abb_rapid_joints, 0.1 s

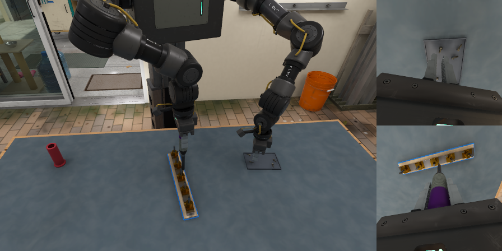R joints 91 12 -121 106 -60 -7 99, 448 -117 212, 0 0 -100, -99 13 0, 31. L joints 74 16 -130 79 -43 -7 -153, 486 200 47, -1 0 -100, -79 61 0, 12. Torso joints 900. Camera 1005 -327 777, -71 29 -64, 37 93 1
T_ROB_R: MoveAbsJ [91.4,12.4,-121.5,106.1,-59.6,-6.7,99.1], vmax, fine, tool0;
T_ROB_R: g_MoveTo 31.5;
T_ROB_L: MoveAbsJ [73.8,16.5,-130.2,78.6,-43.4,-7.0,-152.8], vmax, fine, tool0;
T_ROB_L: g_MoveTo 11.6;
Set_torso [900.3];

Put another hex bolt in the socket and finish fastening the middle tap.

T_ROB_R: MoveAbsJ [91.0,12.4,-121.6,105.9,-59.4,-7.0,98.8], vmax, fine, tool0;
T_ROB_R: g_MoveTo 0.4;
T_ROB_L: MoveAbsJ [73.8,16.6,-130.2,78.7,-43.4,-7.2,-152.8], vmax, fine, tool0;
